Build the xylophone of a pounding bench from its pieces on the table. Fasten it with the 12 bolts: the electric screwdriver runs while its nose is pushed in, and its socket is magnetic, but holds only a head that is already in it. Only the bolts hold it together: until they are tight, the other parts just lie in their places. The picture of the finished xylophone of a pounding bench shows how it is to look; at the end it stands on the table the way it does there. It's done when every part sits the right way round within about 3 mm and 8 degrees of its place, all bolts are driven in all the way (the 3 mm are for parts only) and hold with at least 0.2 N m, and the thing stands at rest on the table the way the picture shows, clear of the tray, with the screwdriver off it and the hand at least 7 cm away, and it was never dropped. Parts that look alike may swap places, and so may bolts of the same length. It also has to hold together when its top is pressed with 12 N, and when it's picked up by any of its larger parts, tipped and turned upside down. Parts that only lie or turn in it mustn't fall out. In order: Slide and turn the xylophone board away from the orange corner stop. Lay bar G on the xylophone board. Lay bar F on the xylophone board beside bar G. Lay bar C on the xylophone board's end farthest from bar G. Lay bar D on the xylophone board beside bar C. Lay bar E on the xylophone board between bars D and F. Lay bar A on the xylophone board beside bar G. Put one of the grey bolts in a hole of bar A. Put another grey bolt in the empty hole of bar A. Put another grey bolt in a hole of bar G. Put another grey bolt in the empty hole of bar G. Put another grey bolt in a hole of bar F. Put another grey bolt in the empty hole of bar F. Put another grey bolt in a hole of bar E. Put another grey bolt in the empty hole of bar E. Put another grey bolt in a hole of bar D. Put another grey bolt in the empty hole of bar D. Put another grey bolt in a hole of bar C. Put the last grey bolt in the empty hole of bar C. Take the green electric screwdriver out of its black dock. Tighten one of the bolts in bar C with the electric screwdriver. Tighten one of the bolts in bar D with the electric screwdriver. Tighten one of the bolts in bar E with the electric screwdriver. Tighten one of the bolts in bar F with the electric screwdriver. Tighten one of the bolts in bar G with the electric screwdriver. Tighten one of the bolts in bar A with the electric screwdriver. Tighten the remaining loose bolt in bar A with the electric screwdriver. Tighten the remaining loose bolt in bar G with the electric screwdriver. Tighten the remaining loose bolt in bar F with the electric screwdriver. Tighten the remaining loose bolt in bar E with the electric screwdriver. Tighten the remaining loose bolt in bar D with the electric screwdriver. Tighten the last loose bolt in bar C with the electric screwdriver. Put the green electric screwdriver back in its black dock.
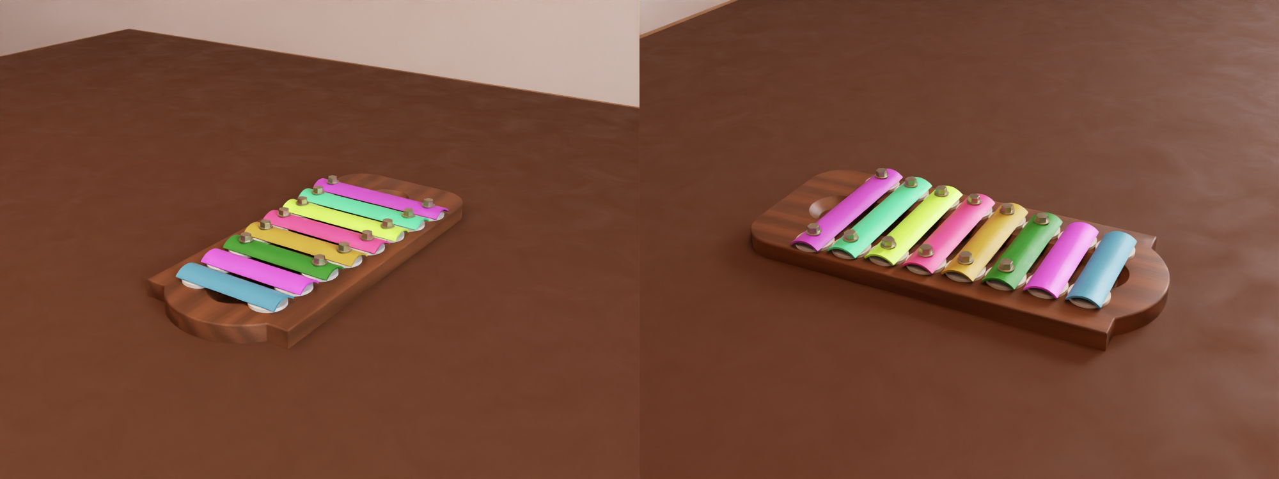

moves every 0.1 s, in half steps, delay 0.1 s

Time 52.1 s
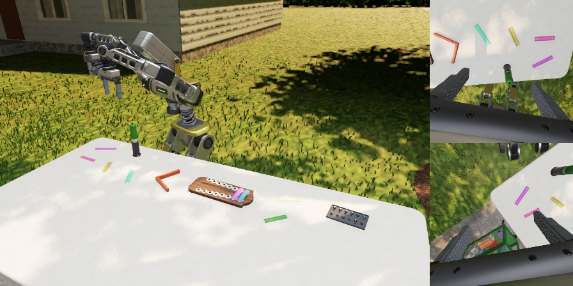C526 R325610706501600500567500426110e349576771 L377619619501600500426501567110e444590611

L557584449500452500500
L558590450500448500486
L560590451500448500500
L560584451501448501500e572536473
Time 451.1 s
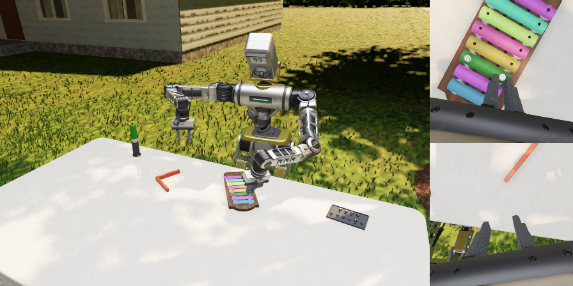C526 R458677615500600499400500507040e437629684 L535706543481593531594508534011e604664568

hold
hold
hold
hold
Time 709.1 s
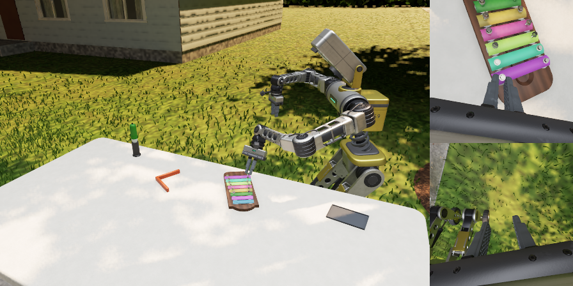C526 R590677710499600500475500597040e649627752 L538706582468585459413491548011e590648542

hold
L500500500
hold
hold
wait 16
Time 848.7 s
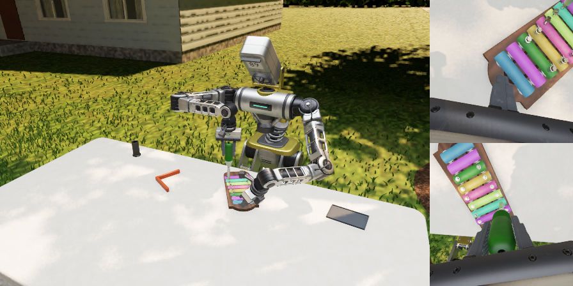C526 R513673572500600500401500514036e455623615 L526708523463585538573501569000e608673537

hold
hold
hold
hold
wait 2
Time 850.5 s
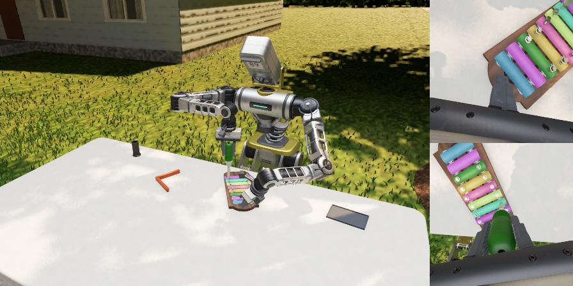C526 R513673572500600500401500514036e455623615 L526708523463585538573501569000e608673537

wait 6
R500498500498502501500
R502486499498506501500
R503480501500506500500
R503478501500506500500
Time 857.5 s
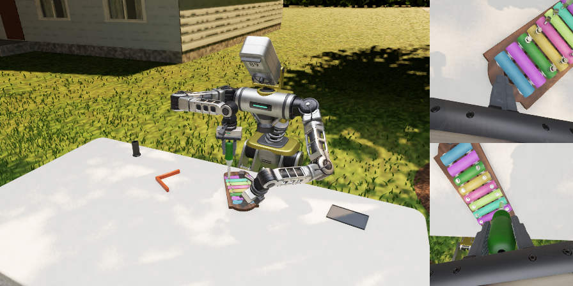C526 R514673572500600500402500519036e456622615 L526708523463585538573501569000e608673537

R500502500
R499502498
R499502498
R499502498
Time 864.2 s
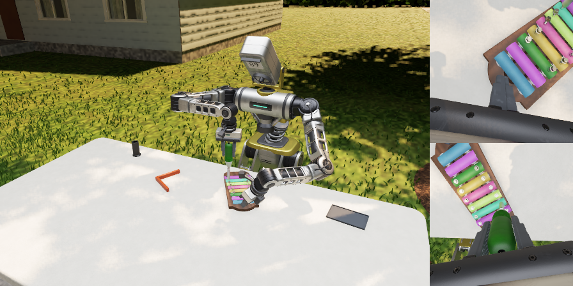C526 R513674572499600500402499519036e455623614 L526708523463585538573501569000e608673537

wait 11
R502502499
R502506499
R502508499
R502510499
R500512500
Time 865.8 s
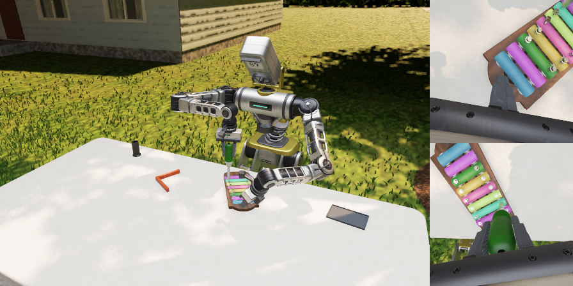C526 R513675572499600500402499519036e456623614 L526708523463585538573501569000e608673537

R499514498
hold
R502512499
R502514499
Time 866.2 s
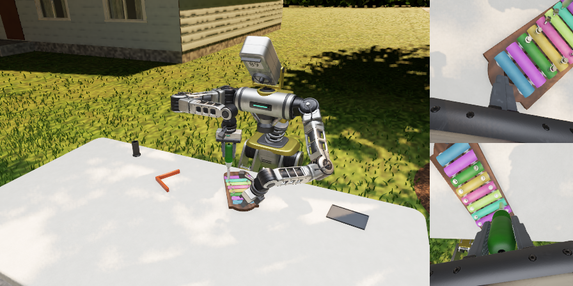C526 R513675572499600500402499519036e456623614 L526708523463585538573501569000e608673537

hold
R500514500
R499516498
R499516498
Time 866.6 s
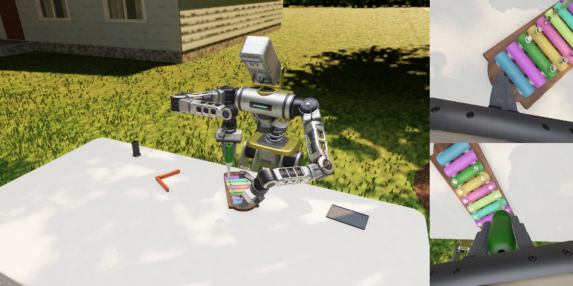C526 R513676572499600500402499519036e456624614 L526708523463585538573501569000e608673537

R499518498
hold
R499518498
R499518498
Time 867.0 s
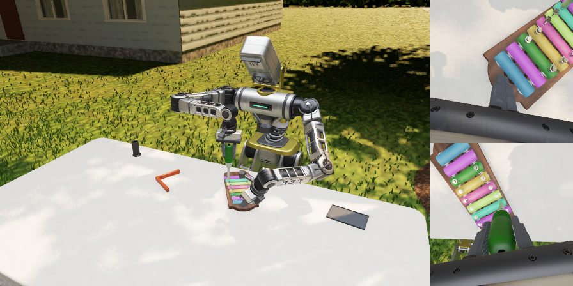C526 R513676572499600500402499519036e456624614 L526708523463585538573501569000e608673537

hold
R499518498
hold
R500518500
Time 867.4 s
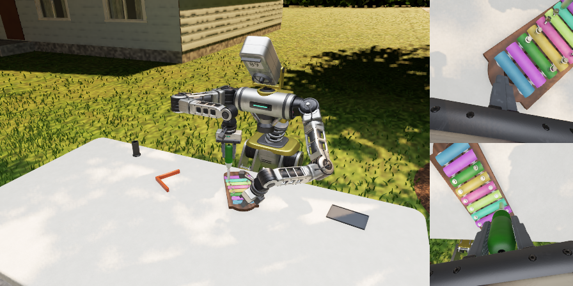C526 R513676572499600500402499519036e456624614 L526708523463585538573501569000e608673537

hold
hold
hold
R499516498
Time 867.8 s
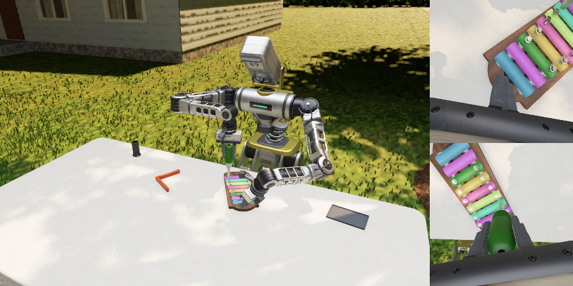C526 R513676572499600500402499519036e456624614 L526708523463585538573501569000e608673537

hold
hold
hold
hold
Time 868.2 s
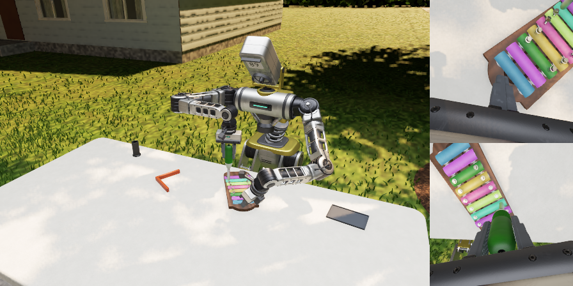C526 R513677572499600500402499519036e455624614 L526708523463585538573501569000e608673537

R499514498499502498500
hold
hold
hold
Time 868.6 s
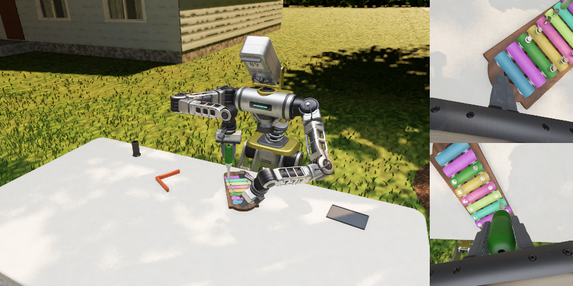C526 R513677572500600500402500519036e455624614 L526708523463585538573501569000e608673537

hold
hold
hold
hold
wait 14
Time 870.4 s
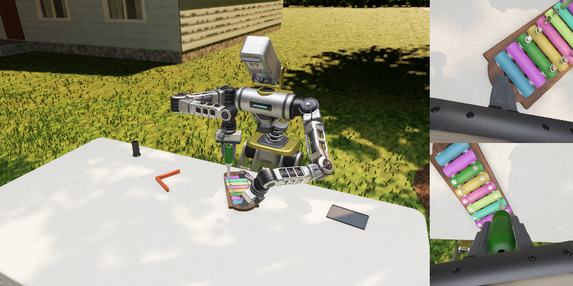C526 R513677572500600500402500520036e455624614 L526708523463585538573501569000e608673537

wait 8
R502506499
R502496499
R502482499
R501474497
R501464497
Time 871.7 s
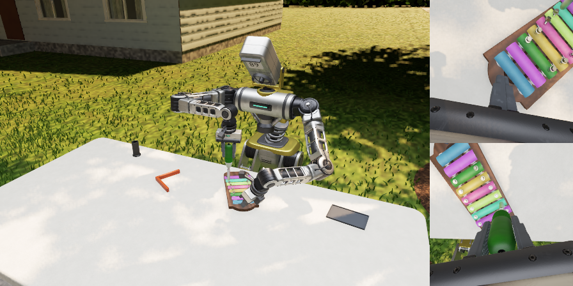C526 R513674572500600500402500520036e455623615 L526708523463585538573501569000e608673537

R499464498
R500472500
R500482500
R500490500
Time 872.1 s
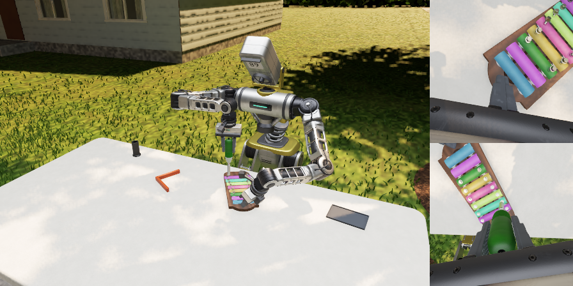C526 R513668572500600500402500520036e456620615 L526708523463585538573501569000e608673537

hold
hold
hold
hold
hold
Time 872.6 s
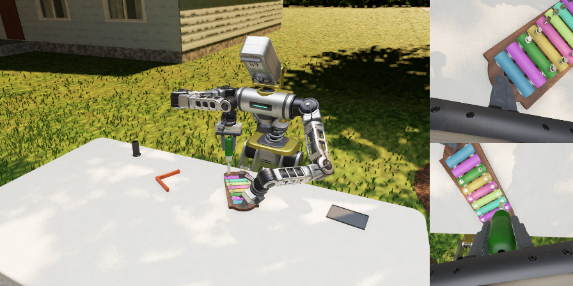C526 R513667572500600500402500520036e456619615 L526708523463585538573501569000e608673537

hold
hold
hold
hold
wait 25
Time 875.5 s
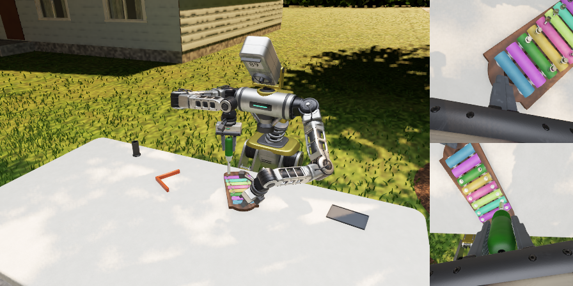C526 R513667572500600500402500520036e456619615 L526708523463585538573501569000e608673537

hold
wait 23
R501500497500494500500
R500500493500482500500
R500504486500458500500
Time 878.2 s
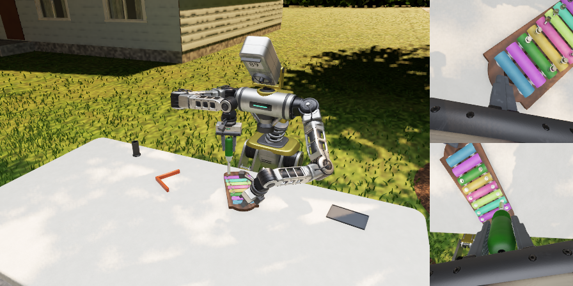C526 R513667571500600500401500513036e456620614 L526708523463585538573501569000e608673537

R500508478500436500500
R503510475500428500500
R503508472500430500500
R501504480500450500500
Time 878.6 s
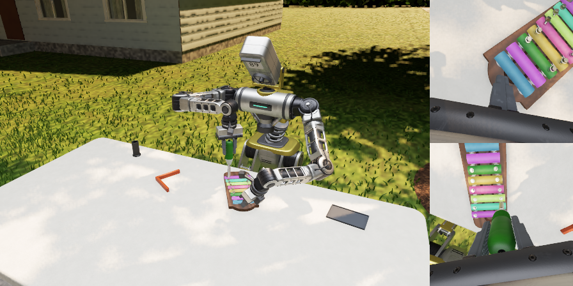C526 R514669566500600500407500463036e458623611 L526708523463585538573501569000e608673537

R501502490500474500500
R500500496500490500500
R499498498500496500500
hold
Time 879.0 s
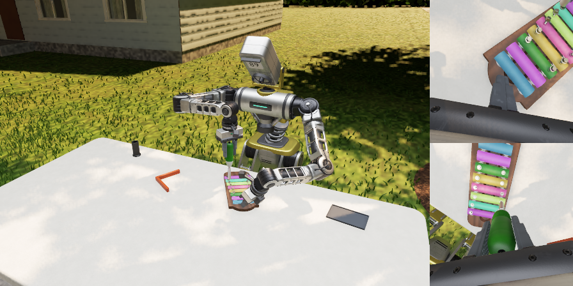C526 R514670564500600500412500452036e459623610 L526708523463585538573501569000e608673537

hold
hold
hold
hold
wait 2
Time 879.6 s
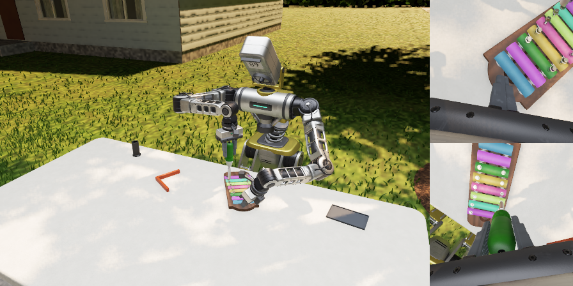C526 R514670564500600500412500452036e459623610 L526708523463585538573501569000e608673537

hold
hold
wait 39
R500500500
R500506500
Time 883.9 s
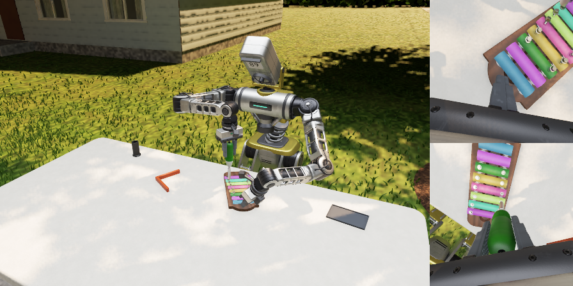C526 R514670564500600500412500452036e459623610 L526708523463585538573501569000e608673537

R500512500
R500512500
R500510500
R500506500
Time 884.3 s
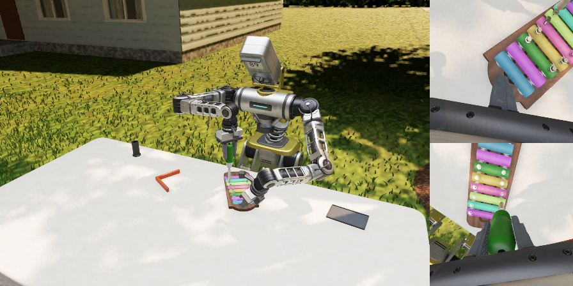C526 R514672565500600500412500452036e459624610 L526708523463585538573501569000e608673537

R500504500
R500504500
R500504500
R500502500
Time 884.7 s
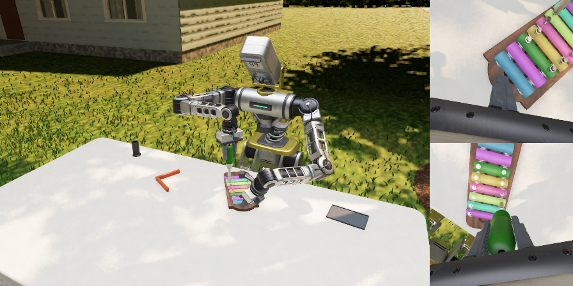C526 R514673565500600500412500452036e459625610 L526708523463585538573501569000e608673537

hold
R500500500
R500502500
R501502502
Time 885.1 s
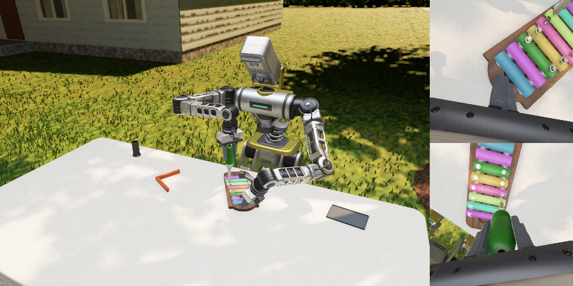C526 R514674565500600500412500452036e458625610 L526708523463585538573501569000e608673537

hold
R501502502
hold
hold
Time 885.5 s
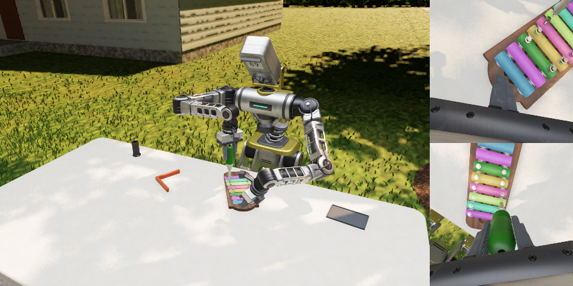C526 R514674565500600499412499452036e458625610 L526708523463585538573501569000e608673537

hold
hold
hold
hold
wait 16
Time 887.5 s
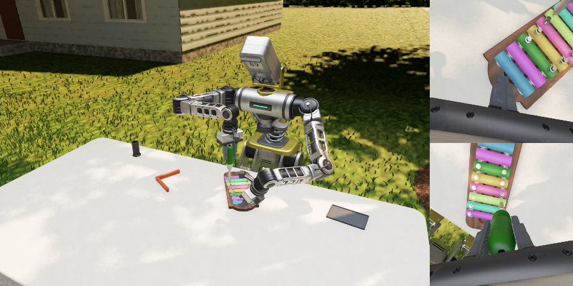C526 R514674565500600499412499452036e458625610 L526708523463585538573501569000e608673537

hold
hold
hold
hold
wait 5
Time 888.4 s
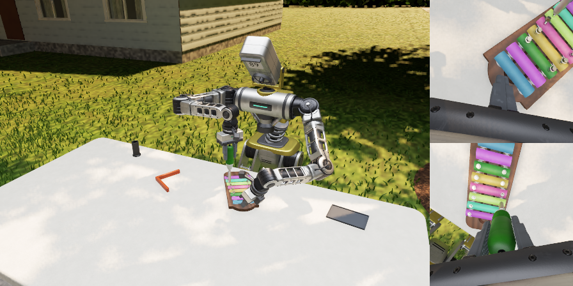C526 R514674565500600499412499452036e458625610 L526708523463585538573501569000e608673537

hold
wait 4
R500492500502496499500
R497480499502492499500
R495472496500492500500
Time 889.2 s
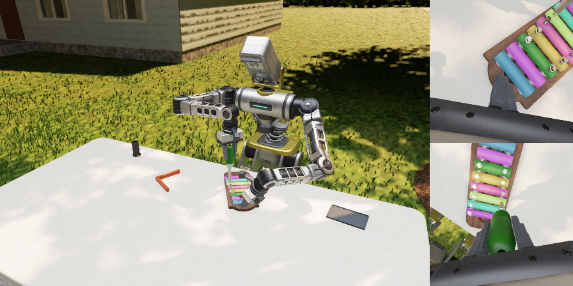C526 R514672565500600500414500449036e458624611 L526708523463585538573501569000e608673537

R496476498501492502500
R499486498
hold
hold
